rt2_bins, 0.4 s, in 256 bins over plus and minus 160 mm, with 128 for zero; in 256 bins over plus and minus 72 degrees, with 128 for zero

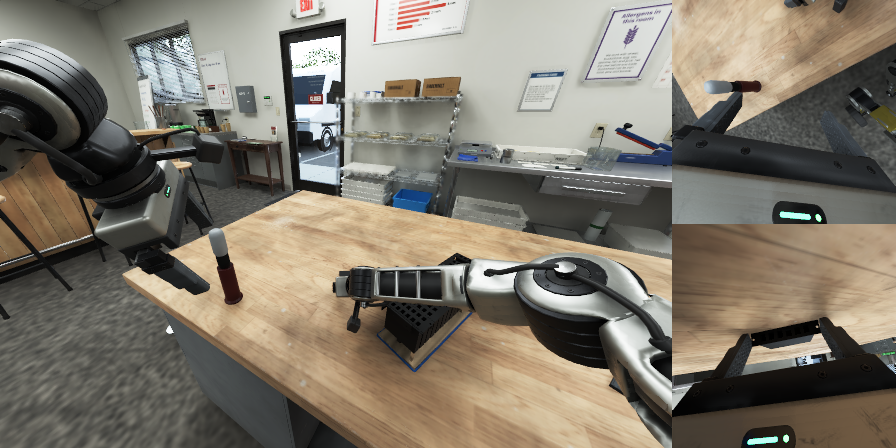R 615 90 16, 68 20 -71, -28 96 0, 93. L 347 281 290, 42 0 -91, -78 -51 -36, 108. Base. Camera 129 22 471, 87 22 -45, 24 -97 0

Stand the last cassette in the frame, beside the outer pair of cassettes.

0 128 127 139 129 128 127 70 128 128 128 128 128 128 5 128 128 128
